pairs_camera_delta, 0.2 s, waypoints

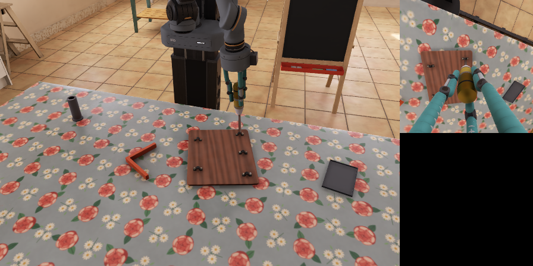R 141 -126 1113, 14 75 65, 73 -52 44, 37. Base. Camera 766, -1 -80 -60

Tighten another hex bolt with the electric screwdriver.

position x=+23 y=-9 z=+1 rotation rx=-3.4 ry=-3.8 rz=+4.3 grip=-37 | base forward=+0 left=+0 turn_left=+0.0
